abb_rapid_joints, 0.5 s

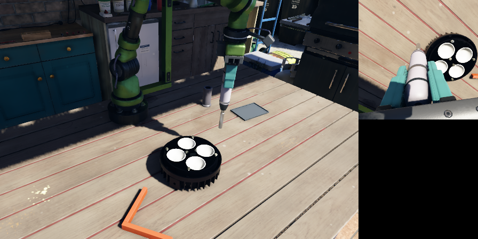R joints -21 17 -2 80 -30 101 120, 398 147 277, -1 1 -100, 74 -67 -1, 32. Camera 861 -393 590, -66 51 -55, 59 80 4
MoveAbsJ [-21.2,16.7,-1.6,80.3,-30.2,100.6,120.4], vmax, fine, tool0;
g_MoveTo 32.3;

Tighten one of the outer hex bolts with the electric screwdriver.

MoveAbsJ [-12.5,22.4,-5.5,73.0,-29.5,102.6,109.4], vmax, fine, tool0;
g_MoveTo 0.3;
